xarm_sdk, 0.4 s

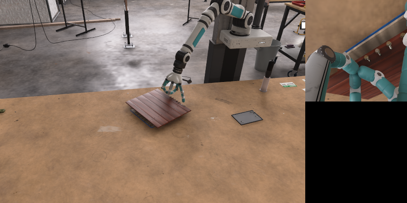R 477 -615 45, 20 -34 -92, 46 -80 39, 2, tips 0 -8 131, 100 -33 139, 7 8 132, -7 7 132, -100 -32 139. Base. Camera 1743 -894 864, -82 11 -56, 14 99 0
arm.set_servo_cartesian([476.9, -615.5, 44.5, 157.1, -0.1, 30.0])
arm.set_gripper_position(13)
arm.move_thumb(0.0, -7.6, 130.6)
arm.move_index(99.9, -32.5, 139.3)
arm.move_middle(6.9, 7.6, 132.0)
arm.move_ring(-6.7, 7.0, 131.9)
arm.move_little(-99.7, -32.2, 139.2)
base.move(0.0, 0.0, 0.0)

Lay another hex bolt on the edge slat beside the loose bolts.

arm.set_servo_cartesian([477.0, -614.8, 42.1, 156.0, 0.0, 30.2])
arm.set_gripper_position(0)
arm.move_thumb(0.0, -7.2, 130.3)
arm.move_index(100.2, -32.8, 139.1)
arm.move_middle(4.7, 7.0, 130.8)
arm.move_ring(-3.8, 6.7, 130.5)
arm.move_little(-99.4, -32.1, 139.4)
base.move(0.0, -0.1, 0.0)
